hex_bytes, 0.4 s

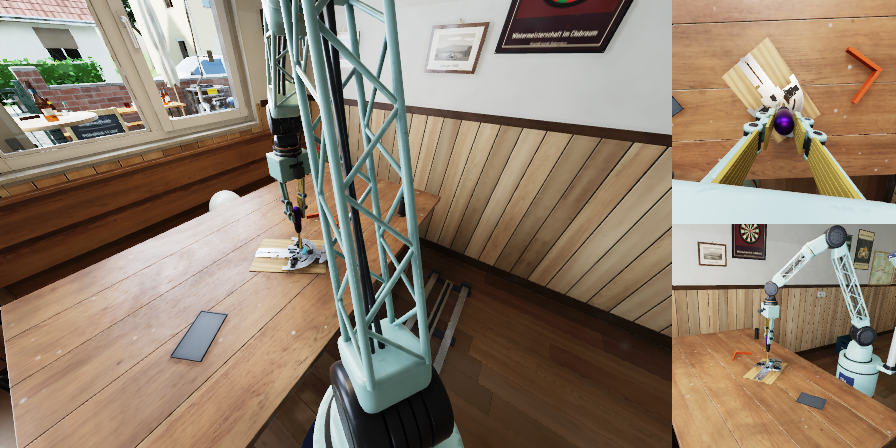R -152 485 715, 0 100 1, 74 -1 68, 34. Base. Head -56 37. Camera 1456, 0 60 80, 100 0 0

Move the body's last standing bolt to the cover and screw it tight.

801800821800800800FFF800800800800800
